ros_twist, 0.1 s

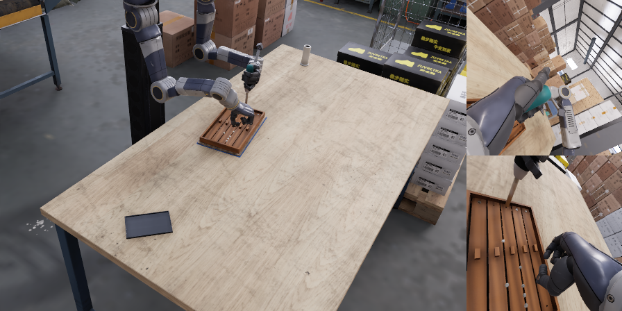R 527 -126 65, 0 0 -100, 48 88 0, 4, tips 18 33 106, 18 61 108, 6 44 75, -10 40 66, -21 39 60. L 430 -6 221, -28 -93 22, -96 29 0, 0, tips 65 -97 78, 21 -42 87, 5 -34 77, -11 -31 70, -30 -51 77. Base. Camera 1277 -1450 1115, -40 68 -62, 83 55 7

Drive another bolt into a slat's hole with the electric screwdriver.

right_twist: {linear: {x: 0.000, y: 0.000, z: 0.000}, angular: {x: 0.00, y: 0.00, z: 0.00}}
right_gripper: {position: 0.004}
right_thumb: {thumb_x: 0.000, thumb_y: 0.000, thumb_z: 0.000}
right_index: {index_x: 0.000, index_y: 0.000, index_z: 0.000}
right_middle: {middle_x: 0.000, middle_y: 0.000, middle_z: 0.000}
right_ring: {ring_x: 0.000, ring_y: 0.000, ring_z: 0.000}
right_little: {little_x: 0.000, little_y: 0.000, little_z: 0.000}
left_twist: {linear: {x: 0.002, y: 0.000, z: -0.021}, angular: {x: 0.00, y: 0.00, z: 0.00}}
left_gripper: {position: 0.000}
left_thumb: {thumb_x: 0.000, thumb_y: 0.000, thumb_z: 0.000}
left_index: {index_x: 0.000, index_y: 0.000, index_z: 0.000}
left_middle: {middle_x: 0.000, middle_y: 0.000, middle_z: 0.000}
left_ring: {ring_x: 0.000, ring_y: 0.000, ring_z: 0.000}
left_little: {little_x: 0.000, little_y: 0.000, little_z: 0.000}
cmd_vel: {linear: {x: 0.000, y: 0.000}, angular: {z: 0.00}}
